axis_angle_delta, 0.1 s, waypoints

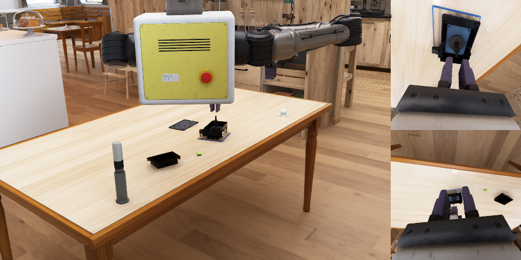R 431 -331 341, 0 0 -100, -94 34 0, 27. L 585 -90 146, -1 0 -100, -34 -94 0, 16. Base. Camera -1323 -92 733, 94 5 -34, 4 -100 -3

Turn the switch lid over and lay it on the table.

right position: 0.0 0.1 0.0
left position: -3.8 2.7 0.3; rotation: -0.06 0.03 -1.00 4.7; gripper: 5.4
base: 0.0 0.0 0.0
